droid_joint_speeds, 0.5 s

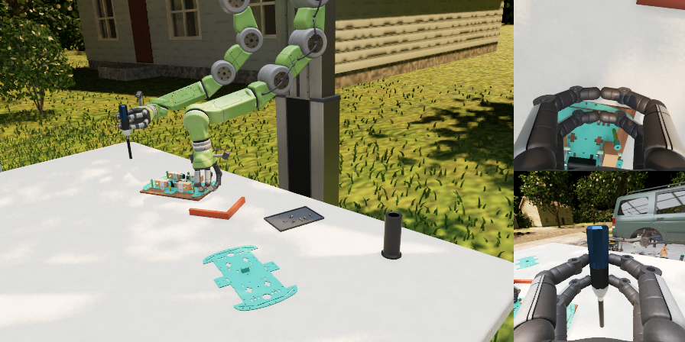R joints 31 -18 50 41 119 -76 3, 593 -245 225, 85 53 -1, 53 -85 -1, 21, tips 19 -19 145, 18 18 144, -18 19 145, -18 -18 144. L joints -16 3 35 40 27 -100 -102, 486 103 13, -6 9 -99, 86 52 0, 0, tips 18 8 129, 18 -6 128, -18 -7 128, -18 7 128. Torso joints 810. Base. Camera 1251 1223 550, -62 -71 -33, -74 67 -5

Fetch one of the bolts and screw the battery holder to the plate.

[0.00, 0.00, 0.00, 0.00, 0.00, 0.00, 0.00, 0.95, 0.000, 0.000, 0.000, 0.000, 0.000, 0.000, 0.000, 0.000, 0.000, 0.000, 0.000, 0.000, -0.02, 0.04, -0.02, -0.03, 0.00, 0.01, 0.02, 1.00, 0.000, -0.005, -0.001, 0.000, 0.005, 0.000, 0.000, 0.003, 0.001, 0.000, -0.003, 0.001, 0.000, 0.000, 0.000, 0.000]
